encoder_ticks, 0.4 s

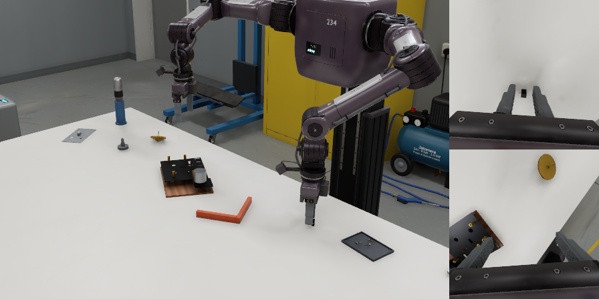R joints 100 79 -109 110 -81 -1 -2, 402 -388 154, 0 0 -100, -84 -54 0, 110. L joints 90 45 -123 96 -57 -4 -98, 455 247 26, 0 0 -100, -85 -53 0, 30. Torso joints 738. Base. Camera 1553 1134 842, -61 -69 -40, -75 66 -1
3189,2947,806,3301,1131,2032,2024,110,3071,2563,648,3143,1398,2007,932,30,738,0,0,2048

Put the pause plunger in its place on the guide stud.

3189,2947,806,3301,1131,2032,2024,110,3048,2551,644,3120,1419,2002,923,30,738,0,0,2048
